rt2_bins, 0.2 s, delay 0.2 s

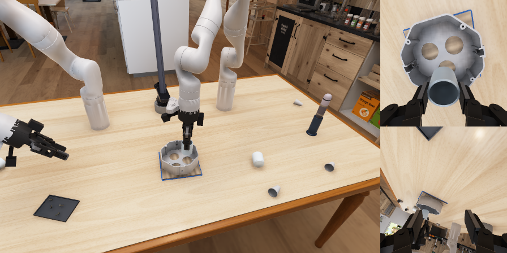R 409 -412 924, 1 69 -73, -90 -31 -30, 62. L 412 14 876, 6 -4 -100, -94 34 -7, 43. Camera 1028 -170 1438, -76 24 -61, 28 96 2

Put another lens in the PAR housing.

0 111 94 123 105 121 143 69 128 128 118 128 128 128 164
